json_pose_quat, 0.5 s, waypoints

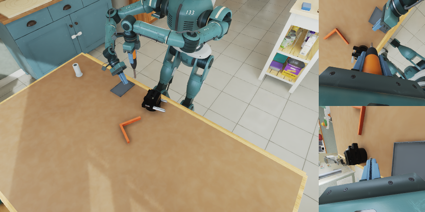R 499 -136 99, 18 73 -66, 22 -68 -70, 3. L 475 -66 303, 0 0 -100, -94 -35 0, 36. Base. Camera 1122 616 1019, -50 -39 -77, -61 79 0
{"right": {"position": [0.499, -0.136, 0.099], "rotation": [0.395, -0.908, -0.065, -0.126], "gripper": 0.003}, "left": {"position": [0.475, -0.066, 0.303], "rotation": [0.000, 0.820, -0.572, -0.001], "gripper": 0.036}, "base": [0.000, 0.000, 0.000]}

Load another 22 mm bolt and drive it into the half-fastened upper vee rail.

{"right": {"position": [0.484, -0.123, 0.117], "rotation": [0.470, -0.750, -0.321, -0.338], "gripper": 0.000}, "left": {"position": [0.475, -0.066, 0.304], "gripper": 0.026}}
